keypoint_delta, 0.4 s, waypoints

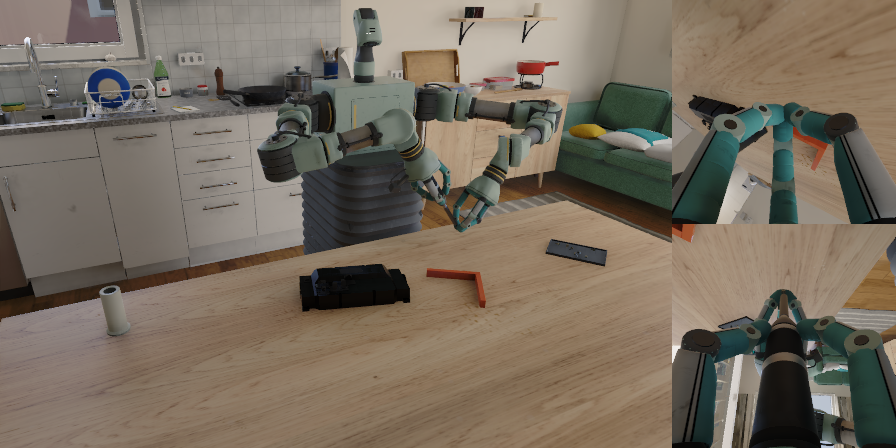R 264 442 1161, 52 82 24, -3 -26 96, 23, tips 0 -20 146, 18 10 145, -16 8 145. L 339 545 1193, -53 81 -24, 74 58 33, 0, tips 0 6 147, 4 -4 146, -4 -4 146. Base. Camera 625, 0 41 91, 100 1 0

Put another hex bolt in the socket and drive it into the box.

R497505499501496514501503485t501523487i472478477m515489491 L500500500510508504490492495t500483490i481512486m519512486 B500500500
